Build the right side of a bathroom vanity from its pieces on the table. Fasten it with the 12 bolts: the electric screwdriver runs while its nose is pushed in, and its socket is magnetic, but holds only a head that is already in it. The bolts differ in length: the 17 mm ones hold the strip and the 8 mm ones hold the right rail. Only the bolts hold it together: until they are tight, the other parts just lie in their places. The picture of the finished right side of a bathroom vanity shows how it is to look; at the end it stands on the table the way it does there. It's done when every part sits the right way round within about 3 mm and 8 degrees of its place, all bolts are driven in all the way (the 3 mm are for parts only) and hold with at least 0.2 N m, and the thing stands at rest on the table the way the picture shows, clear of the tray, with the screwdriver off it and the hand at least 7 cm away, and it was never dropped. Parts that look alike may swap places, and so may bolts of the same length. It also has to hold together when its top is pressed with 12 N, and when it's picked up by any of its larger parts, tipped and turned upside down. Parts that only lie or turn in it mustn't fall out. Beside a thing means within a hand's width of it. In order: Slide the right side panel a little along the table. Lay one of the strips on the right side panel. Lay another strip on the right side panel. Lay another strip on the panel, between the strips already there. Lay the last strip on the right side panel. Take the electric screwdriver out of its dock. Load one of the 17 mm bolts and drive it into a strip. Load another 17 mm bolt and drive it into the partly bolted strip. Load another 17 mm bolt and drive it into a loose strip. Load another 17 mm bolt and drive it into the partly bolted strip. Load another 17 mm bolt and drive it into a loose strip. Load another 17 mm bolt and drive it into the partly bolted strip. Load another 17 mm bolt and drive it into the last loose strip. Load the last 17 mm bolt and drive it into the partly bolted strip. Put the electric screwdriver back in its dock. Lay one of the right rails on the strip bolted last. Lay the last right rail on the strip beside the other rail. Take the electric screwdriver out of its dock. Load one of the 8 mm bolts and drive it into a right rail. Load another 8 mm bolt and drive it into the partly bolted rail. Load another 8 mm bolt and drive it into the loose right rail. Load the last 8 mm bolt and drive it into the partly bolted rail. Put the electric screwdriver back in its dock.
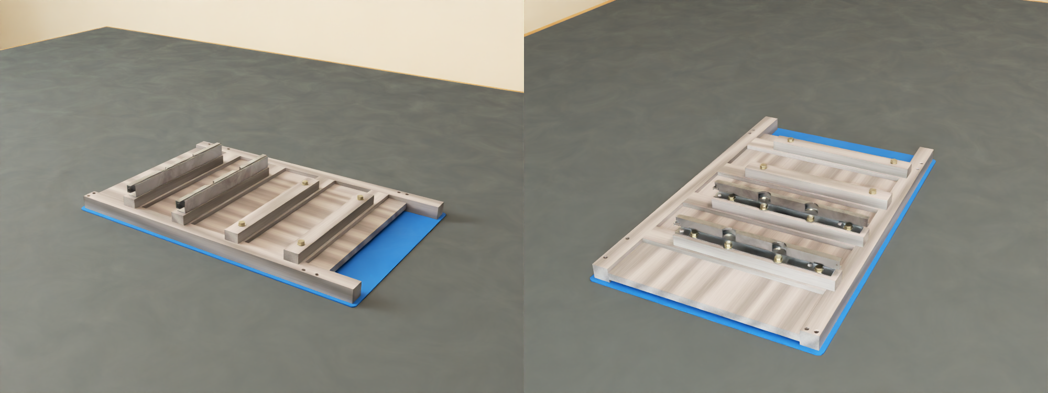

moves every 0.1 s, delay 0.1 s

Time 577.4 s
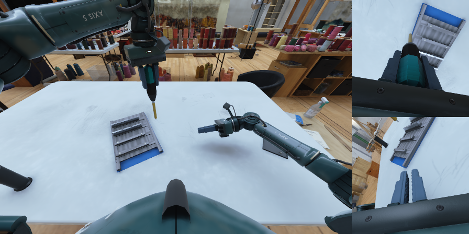C542 R527601338404530500519561577008e613579270 L475552349499600501416500446034e418514303 E500542

R540503493464516484500 L453505513
R540502493466519484500 L454505513
R541502493466521483500 L453507514
R541503493468523484500 L455509514
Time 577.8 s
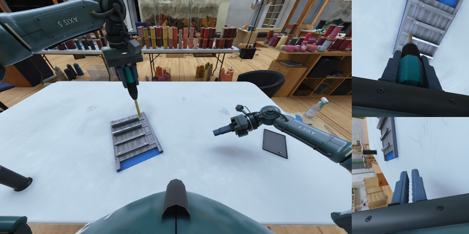C542 R545602334414551501549582529008e622566266 L455554355499600501416500446034e407516300 E500542

R541503493469525484500 L455511514
R540503493470527484500 L456514513
R540503493472528483500 L458517513
R540504493474530483500 L467520510
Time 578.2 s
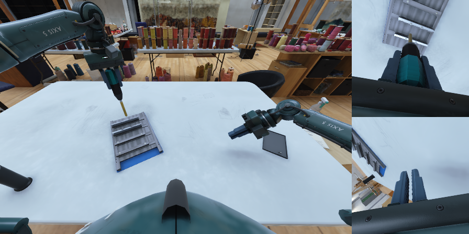C542 R562604331428570501567569472008e627557261 L436559361499600501416500446034e400521297 E500542

R540503493476532484500 L480518506
R540503492478533484500 L491514502
R541502492479535483500 L497509501
R540502492482536483500 L500506500
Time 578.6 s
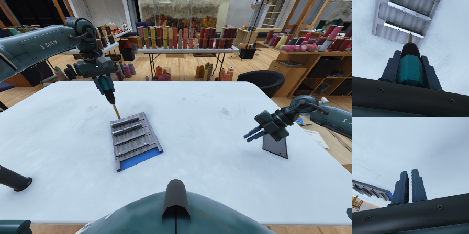C542 R579605328448585502554535424008e630551256 L426567364499600501416500446034e397525296 E500542

R540502493484537483500 L501504500
R541503493487538484500 L500502500
R541503493489539483500
R541504492491540483500
